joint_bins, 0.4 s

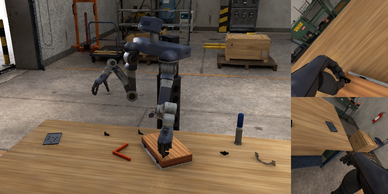R joints 15 5 20 142 21 -114 -22, 321 -282 169, 0 0 -100, 100 0 0, 96, tips 15 -12 123, 21 106 124, 4 106 125, -13 107 122, -28 104 102. L joints 39 41 16 75 -1 -86 -24, 446 583 95, -13 -3 -99, -85 -51 13, 4, tips 15 -38 123, 23 -56 125, 6 -57 124, -10 -43 56, -22 -41 51. Torso joints 556. Base. Camera 1383 1634 946, -57 -74 -35, -79 62 -1

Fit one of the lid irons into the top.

128 128 128 128 128 128 128 255 128 128 128 128 128 128 128 128 128 128 128 128 128 128 128 130 167 119 60 104 126 146 3 128 128 128 128 128 128 128 128 128 128 128 128 128 128 128 128 128 128 128
